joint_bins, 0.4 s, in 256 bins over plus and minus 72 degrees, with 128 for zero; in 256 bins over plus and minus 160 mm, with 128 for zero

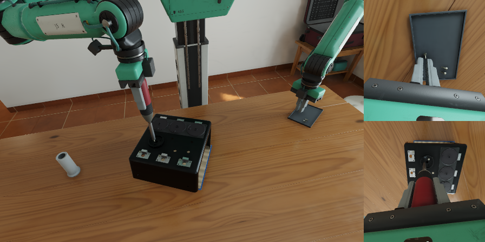R joints 69 54 -73 116 78 -94 -15, 514 -249 314, 0 1 -100, -97 26 0, 36. L joints 50 69 -102 111 -128 52 168, 362 391 30, 0 0 -100, 93 37 0, 7. Torso joints 784. Camera 964 -194 624, -74 7 -67, 16 98 -8

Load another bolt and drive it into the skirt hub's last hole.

128 128 128 128 128 128 128 1 126 126 128 125 127 126 128 19 128
